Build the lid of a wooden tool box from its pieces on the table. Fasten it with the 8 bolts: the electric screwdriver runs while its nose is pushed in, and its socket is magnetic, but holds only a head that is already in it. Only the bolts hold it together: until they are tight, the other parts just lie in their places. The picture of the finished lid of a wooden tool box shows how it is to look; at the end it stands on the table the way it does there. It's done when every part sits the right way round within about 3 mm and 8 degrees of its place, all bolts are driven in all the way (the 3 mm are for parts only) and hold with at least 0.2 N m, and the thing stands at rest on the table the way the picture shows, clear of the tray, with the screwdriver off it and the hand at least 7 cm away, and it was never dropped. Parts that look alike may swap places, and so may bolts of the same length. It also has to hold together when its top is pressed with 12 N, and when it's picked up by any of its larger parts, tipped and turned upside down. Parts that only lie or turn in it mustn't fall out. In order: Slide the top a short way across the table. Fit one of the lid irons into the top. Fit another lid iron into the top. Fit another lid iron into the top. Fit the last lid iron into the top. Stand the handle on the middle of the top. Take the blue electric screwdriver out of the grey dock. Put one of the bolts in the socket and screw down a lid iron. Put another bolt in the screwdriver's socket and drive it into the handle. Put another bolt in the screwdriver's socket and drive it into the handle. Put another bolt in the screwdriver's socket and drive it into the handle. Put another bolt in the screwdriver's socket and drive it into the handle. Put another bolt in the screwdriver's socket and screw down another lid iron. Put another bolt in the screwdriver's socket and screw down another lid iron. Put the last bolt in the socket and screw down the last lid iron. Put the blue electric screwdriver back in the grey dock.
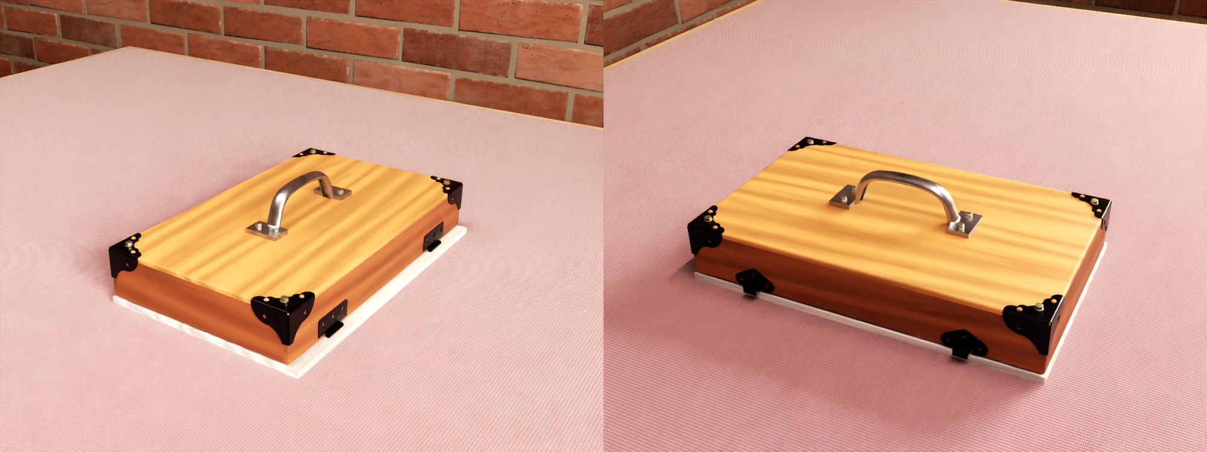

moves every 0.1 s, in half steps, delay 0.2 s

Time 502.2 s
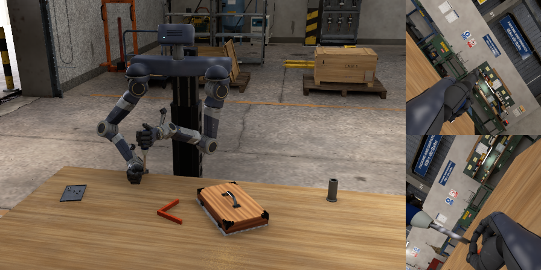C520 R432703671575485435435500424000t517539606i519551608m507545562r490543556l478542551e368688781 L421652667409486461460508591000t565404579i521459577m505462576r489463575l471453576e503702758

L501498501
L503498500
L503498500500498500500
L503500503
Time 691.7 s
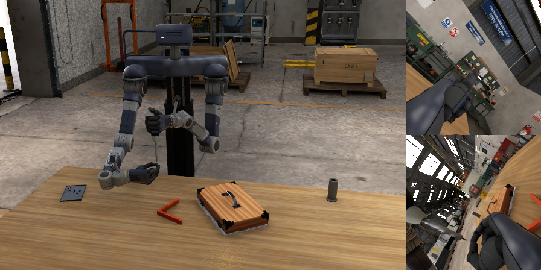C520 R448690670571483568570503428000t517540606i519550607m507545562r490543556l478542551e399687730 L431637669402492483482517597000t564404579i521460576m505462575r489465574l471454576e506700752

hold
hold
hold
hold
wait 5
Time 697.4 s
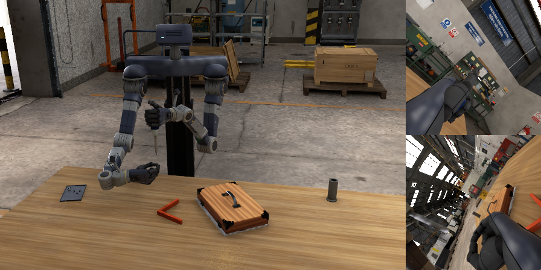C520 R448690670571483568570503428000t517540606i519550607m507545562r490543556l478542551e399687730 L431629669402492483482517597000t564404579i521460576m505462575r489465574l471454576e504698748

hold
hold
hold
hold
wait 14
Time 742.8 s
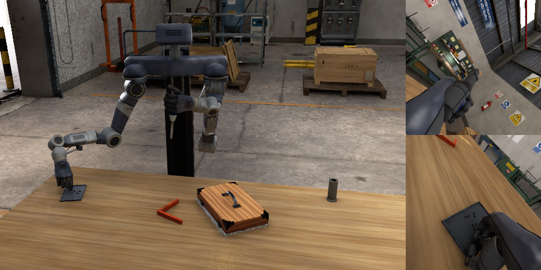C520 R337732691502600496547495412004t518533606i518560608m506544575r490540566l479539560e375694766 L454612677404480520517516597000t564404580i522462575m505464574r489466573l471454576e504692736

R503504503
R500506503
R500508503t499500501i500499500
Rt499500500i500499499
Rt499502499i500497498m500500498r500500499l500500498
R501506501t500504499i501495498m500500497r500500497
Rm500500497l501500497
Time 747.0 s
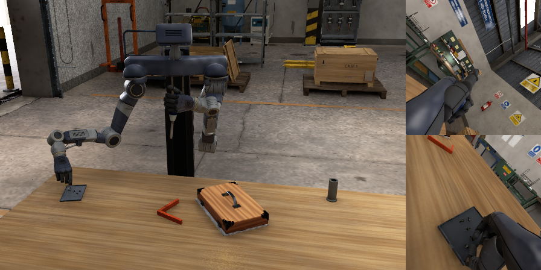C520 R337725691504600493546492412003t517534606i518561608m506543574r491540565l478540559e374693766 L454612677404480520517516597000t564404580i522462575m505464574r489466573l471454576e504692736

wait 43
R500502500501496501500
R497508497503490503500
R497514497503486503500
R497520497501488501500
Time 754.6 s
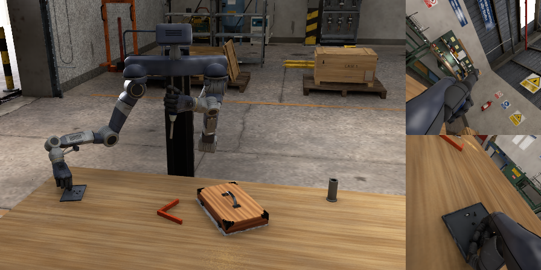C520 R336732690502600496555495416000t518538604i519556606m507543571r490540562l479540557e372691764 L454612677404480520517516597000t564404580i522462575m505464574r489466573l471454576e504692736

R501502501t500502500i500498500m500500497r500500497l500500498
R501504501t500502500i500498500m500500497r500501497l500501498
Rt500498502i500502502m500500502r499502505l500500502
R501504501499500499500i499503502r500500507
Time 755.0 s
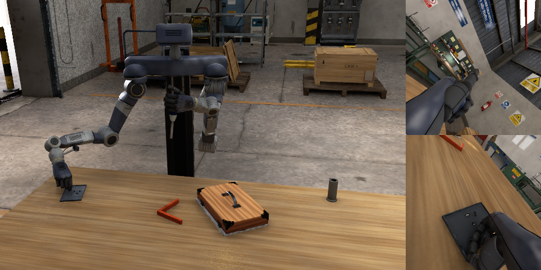C520 R336732690502600496555495416000t518539605i519554606m507543567r490540559l479540554e372691764 L454612677404480520517516597000t564404580i522462575m505464574r489466573l471454576e504692736

R501498501500500500500m500500504
Rt500497502l500500502
Rt499497502m500500502
Rm500500502l500500502
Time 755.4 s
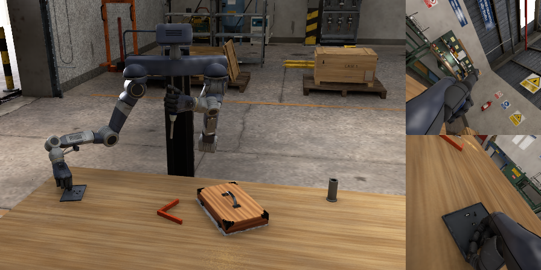C520 R336732690502600496555495416000t518538606i518557608m507543570r490540566l479540557e372691764 L454612677404480520517516597000t564404580i522462575m505464574r489466573l471454576e504692736

Rm500500502
Rm500500502
Rm499500502l500500501
R500502503
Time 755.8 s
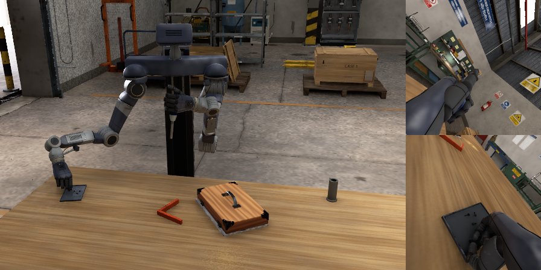C520 R336732690502600496555495416000t518537606i518557608m507543572r490540566l478540559e372691764 L454612677404480520517516597000t564404580i522462575m505464574r489466573l471454576e504692736

R500502503497498497500m500501501
R500502503494498495500
R500504503
Ri500499500
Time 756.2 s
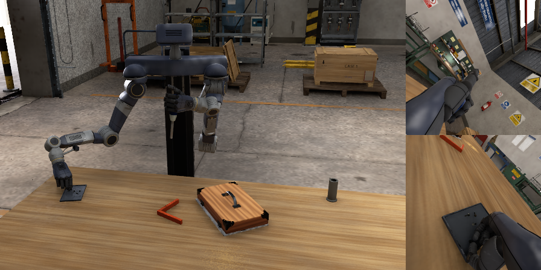C520 R336732690504600494555493417000t517537606i518557608m506543574r490540566l478540559e371691764 L454612677404480520517516597000t564404580i522462575m505464574r489466573l471454576e504692736

R500504503499500499500t500504501i501495500
Rt500504500
Rt500504500i501495499
Rt500500499i500499499
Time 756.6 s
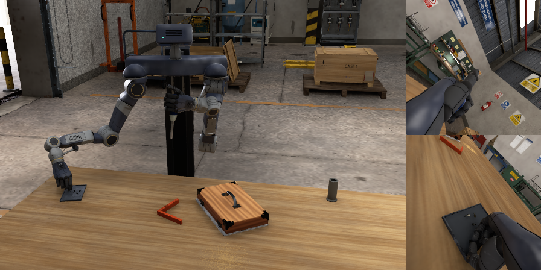C520 R336732690505600493555492417000t518540607i519554608m507544574r490540566l478540559e371691764 L454612677404480520517516597000t564404580i522462575m505464574r489466573l471454576e504692736

Rt500502498i500496497m500500499r500500499l501500499
Rt501504497i501495496m500500497r500500497l501500497
R501502501t500504498i501495497
Rm500500497r500500497
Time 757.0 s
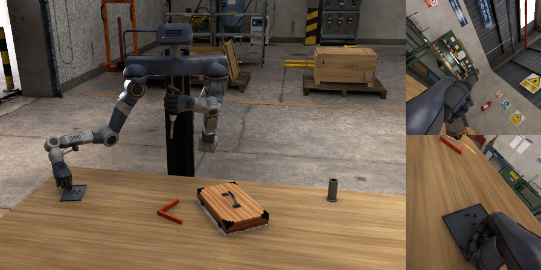C520 R336732690505600493555492417000t518539606i519553608m507544573r490540565l479540558e371691764 L454612677404480520517516597000t564404580i522462575m505464574r489466573l471454576e504692736

Rm500500497r500500497l500500498
Rm500500497l500500498
Rm500500497r500500497l500500498
Rm500500497r500500497l500501498e519506479
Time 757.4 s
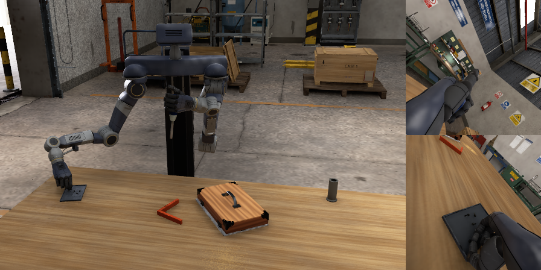C520 R336732690505600493555491417000t518539606i519553608m507544569r491540561l479540555e371691764 L454612677404480520517516597000t564404580i522462575m505464574r489466573l471454576e504692736

R501498501m500500497l500501498
R503494500m500500497r499501498l500501498
R501486501m500500497l500501498
R501480501m500501498r500501498
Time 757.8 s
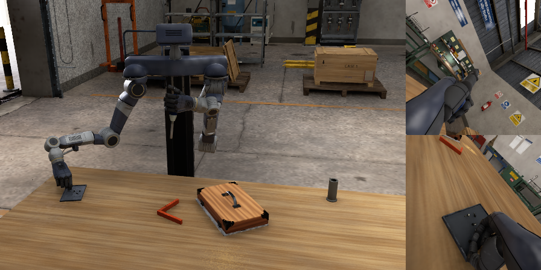C520 R336732690505600493555491417000t517539606i519553608m507544565r490540558l479541553e373692761 L454612677404480520517516597000t564404580i522462575m505464574r489466573l471454576e504692736

R503474503m500501498r500501499
R503468503
R500472503r500502499
hold
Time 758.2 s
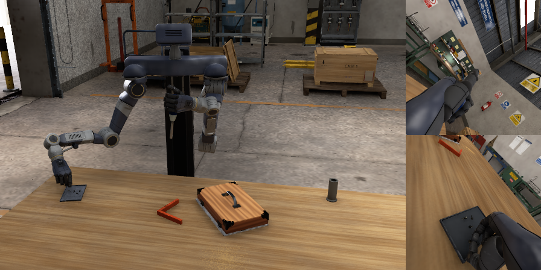C520 R336727690505600493555491417000t517539606i519553608m507545563r490541557l478542551e373692761 L454612677404480520517516597000t564404580i522462575m505464574r489466573l471454576e504692736

R501496501
hold
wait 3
Rt501505498
hold
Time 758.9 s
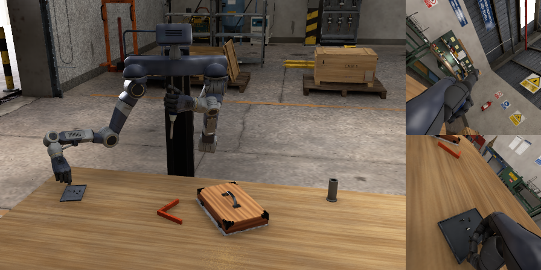C520 R336725690505600493555491417000t517539606i519553608m507545562r490543556l478542551e373691761 L454612677404480520517516597000t564404580i522462575m505464574r489466573l471454576e504692736

hold
hold
hold
hold
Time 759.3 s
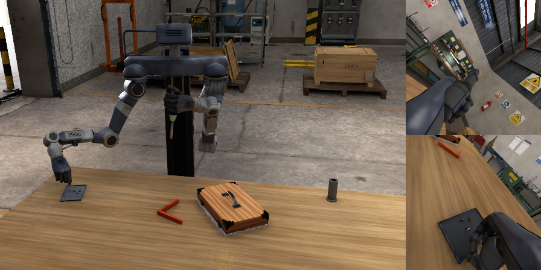C520 R336725690505600493555491417000t517539606i519553608m507545562r490543556l478542551e373691761 L454612677404480520517516597000t564404580i522462575m505464574r489466573l471454576e504692736

hold
hold
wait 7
Ri501496498
hold
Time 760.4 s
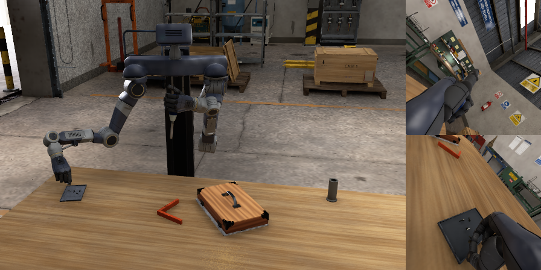C520 R336725690505600493555491417000t518540606i519553608m507545562r490543556l478542551e373691761 L454612677404480520517516597000t564404580i522462575m505464574r489466573l471454576e504692736

hold
hold
hold
hold
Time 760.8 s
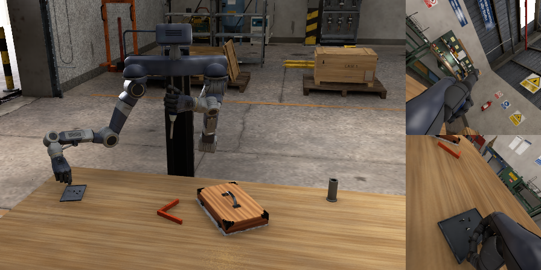C520 R336725690505600493555491417000t518540606i519553608m507545562r490543556l478542551e373691761 L454612677404480520517516597000t564404580i522462575m505464574r489466573l471454576e504692736

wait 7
R504498501
R518504498499498501500
R532514494
R535520494500496500500
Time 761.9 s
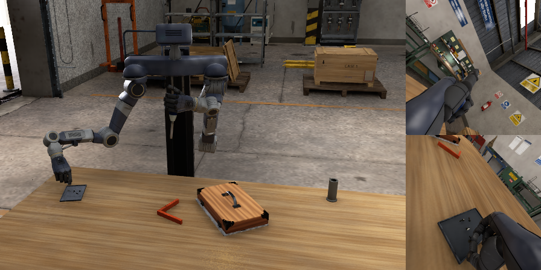C520 R336725690505600493555491417000t518540606i519553608m507545562r490543556l478542551e374692761 L454612677404480520517516597000t564404580i522462575m505464574r489466573l471454576e504692736

R528520496
R517518499500498500500
R507516501
hold
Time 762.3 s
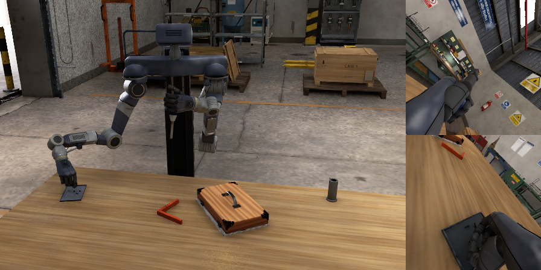C520 R343730688505600493557491419000t518540606i519553608m507545562r490543556l478542551e377694762 L454612677404480520517516597000t564404580i522462575m505464574r489466573l471454576e504692736

hold
R501498501
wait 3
Rt500502499i500498499
Rt500499500i500501500
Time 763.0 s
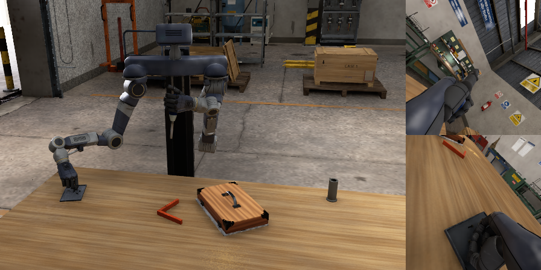C520 R343732688505600493558491419000t518540606i519553608m507545562r490543556l478542551e378694762 L454612677404480520517516597000t564404580i522462575m505464574r489466573l471454576e504692736

Rt500498500i500502500
Rt500496500i500504500m500500501
Rt500494500i499507500m500499505r500498503l500499504
Rm500499506r500498507l500499503
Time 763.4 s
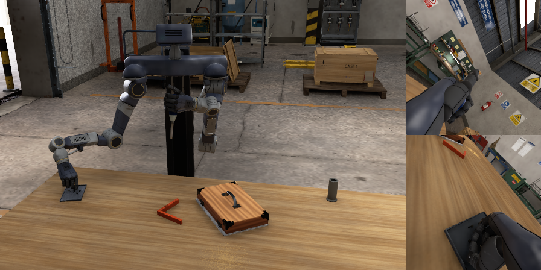C520 R343732688505600493557491419000t518538606i519555608m507545562r490543556l478542551e378694762 L454612677404480520517516597000t564404580i522462575m505464574r489466573l471454576e504692736

Rm500500506r500499505l501498506
Rm499500506r500500502
R501492501m499500505r500500502l500500503
R501486501m500499504l500500502
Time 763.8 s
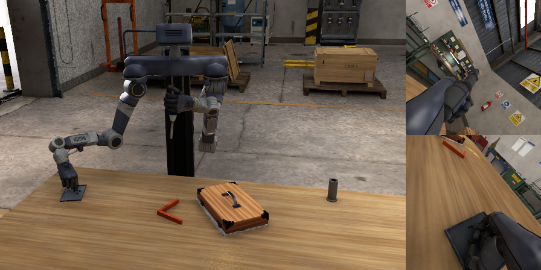C520 R343732688505600493557491419004t518534606i518561608m507544570r490541562l479539557e378694762 L454612677404480520517516597000t564404580i522462575m505464574r489466573l471454576e504692736

R503476503m500500502l500500502
R503468503r500500502
R500462503m500500501
R501460501r500500502
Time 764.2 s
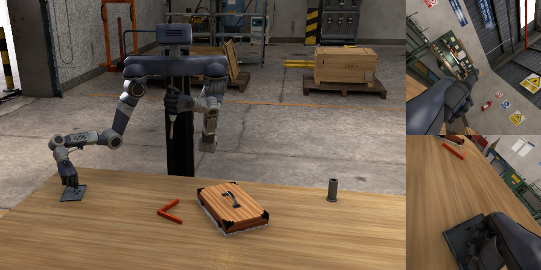C520 R343727688505600493557491419004t518533606i518561608m506544574r490541564l479539559e377694762 L454612677404480520517516597000t564404580i522462575m505464574r489466573l471454576e504692736

R501472501
Rr500499501
R501496501
hold
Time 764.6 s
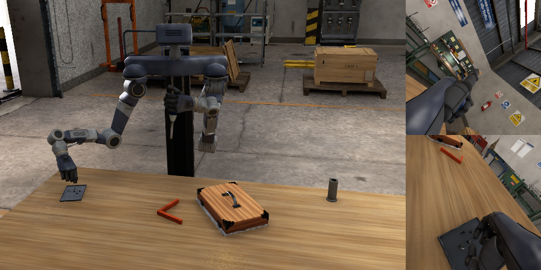C520 R343722688505600493557491419004t518533606i518561608m506543574r490540566l479539560e376693761 L454612677404480520517516597000t564404580i522462575m505464574r489466573l471454576e504692736

hold
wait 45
R503506503499496501500
R503516503497492500500
R503524503497488497500
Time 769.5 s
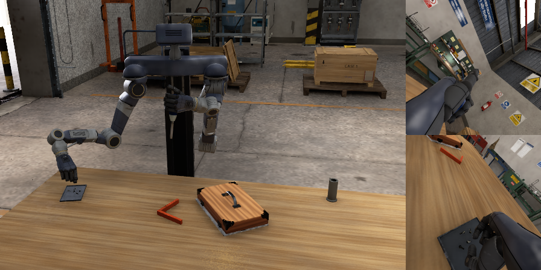C520 R343722688505600493558491419004t518533606i518561608m506543574r490540566l479539560e376693761 L454612677404480520517516597000t564404580i522462575m505464574r489466573l471454576e504692736

R503526503497486497500
R504524501497490497500
R504522501499494499500
R503518503
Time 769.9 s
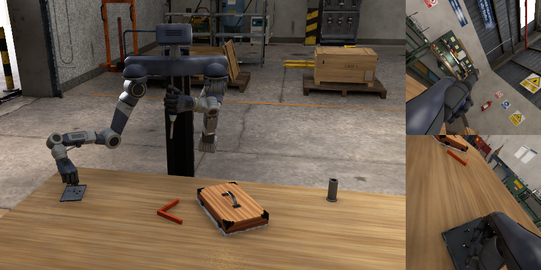C520 R344728688507599491565489424004t518533606i518561608m506543574r490540566l479539560e375693761 L454612677404480520517516597000t564404580i522462575m505464574r489466573l471454576e504692736

R501514501
R501508501
hold
hold
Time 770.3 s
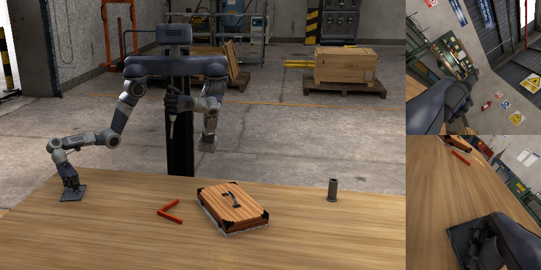C520 R344732688508599491566488426004t518533606i518561608m506543574r490540566l479539560e375693760 L454612677404480520517516597000t564404580i522462575m505464574r489466573l471454576e504692736

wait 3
R501500501
R501504501
R501504501
R503504503t500501501i500498500
Rt500504501i500495500
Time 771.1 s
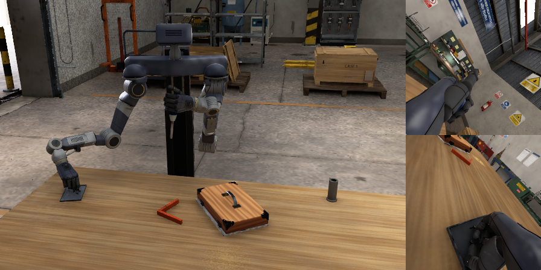C520 R344732688508599491566488426003t518534605i518561608m506543574r490540566l479539560e375693761 L454612677404480520517516597000t564404580i522462575m505464574r489466573l471454576e504692736

Ri500495500
Ri501494500
R501504501i501495500
Rt500501501i501495500
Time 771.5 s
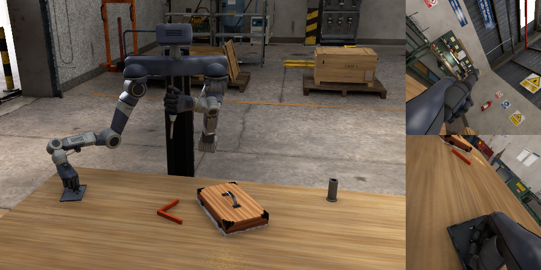C520 R344732688508599491566488425000t518538605i518557608m506543574r490540566l479539560e375693761 L454612677404480520517516597000t564404580i522462575m505464574r489466573l471454576e504692736

hold
R503504503t500497501i500499500
Rt500500499i500497498m500500499r500500499l500500499
Rt500502498i500496497m500500497r500500497l500500497
